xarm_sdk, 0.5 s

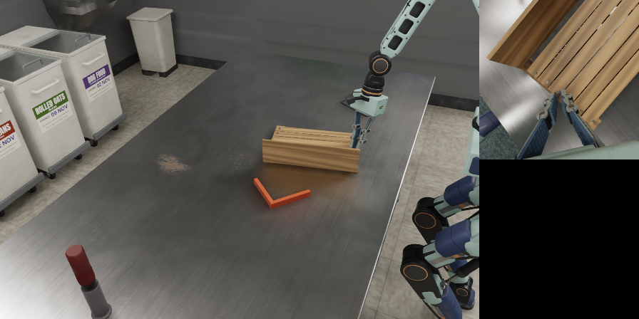R 423 43 41, 10 19 -98, 92 -39 1, 11. Base. Camera 193 1237 859, 41 -70 -59, -88 -46 -6
arm.set_servo_cartesian([422.9, 42.6, 40.8, 179.3, -12.5, 67.0])
arm.set_gripper_position(68)
base.move(0.0, 0.0, 0.0)

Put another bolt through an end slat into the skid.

arm.set_servo_cartesian([426.1, 18.9, 58.1, 179.7, -6.8, 66.5])
base.move(0.0, -0.1, 0.0)
